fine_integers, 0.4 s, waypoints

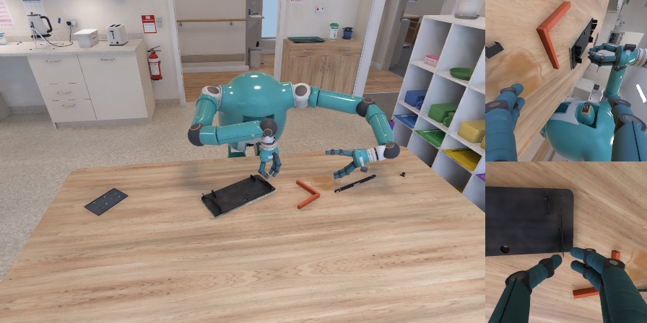R 499 -7 856, -7 9 -99, -48 87 12, 12, tips 0 -15 145, 12 14 146, -12 14 147. L 488 282 876, -27 -87 -41, 4 -43 90, 126, tips 0 74 146, 12 -73 147, -12 -72 147. Base. Camera 1487 -254 1586, -83 11 -55, 13 99 0
49881,-709,85613,7755,-29898,-1650,1218,0,-1493,14522,1151,1438,14626,-1152,1431,14679,48765,28181,87561,19965,-1305,-3052,12610,0,7386,14597,1151,-7255,14693,-1152,-7248,14684,0,0,0

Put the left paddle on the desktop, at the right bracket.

49864,-696,85628,7756,-29900,-1647,1241,0,-1439,14529,1151,1451,14622,-1152,1419,14684,48168,35659,87128,21759,1517,-4232,7093,0,3993,15114,1151,-4738,15230,-1152,-4620,15191,0,1,1
